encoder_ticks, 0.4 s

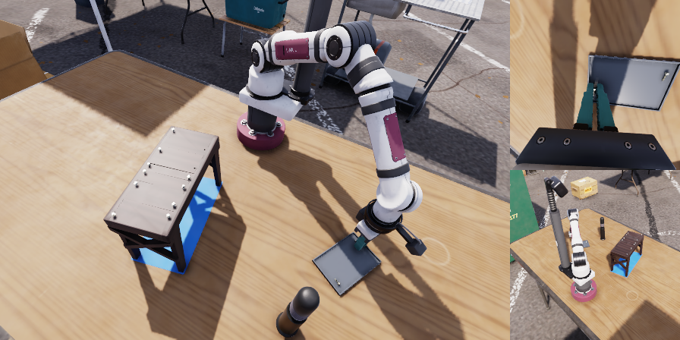R joints -56 57 76 -4 56 154, 245 426 17, -12 7 -99, 86 -49 -14, 6. Camera 645 293 619, -59 -28 -76, -49 87 7
1408,2697,2916,2002,2683,3797,6

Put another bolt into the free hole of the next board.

1416,2670,2918,1940,2725,3683,3
